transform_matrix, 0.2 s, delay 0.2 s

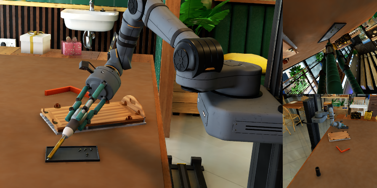R 513 -13 78, 37 80 -47, -93 35 -15, 37. Base. Camera 337 1227 528, -1 -96 -28, -100 -1 6
matrix: -0.046 -0.927 0.373 0.513 -0.495 0.345 0.797 -0.013 -0.867 -0.148 -0.475 0.078; gripper: 0.037
base: 0.000 0.000 0.000

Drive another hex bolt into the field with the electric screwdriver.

matrix: 0.147 -0.914 0.377 0.512 -0.554 0.240 0.797 -0.012 -0.819 -0.326 -0.472 0.079; gripper: 0.020
